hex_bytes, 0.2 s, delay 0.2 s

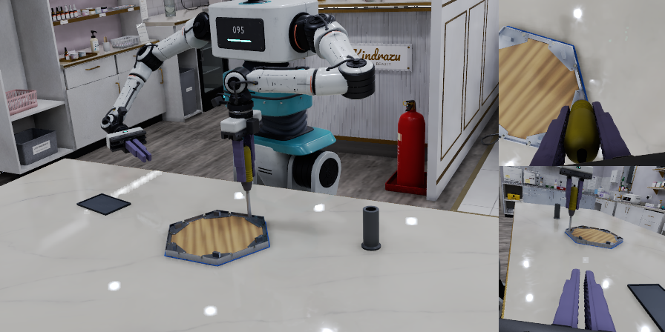R -385 630 1921, 57 23 -79, -81 0 -58, 8. L -51 584 1570, 0 100 0, 54 0 84, 34. Base. Camera 721, -2 34 94, 100 7 0

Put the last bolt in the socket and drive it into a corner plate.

800800800800800800EE18028007F4800800800D01800800800
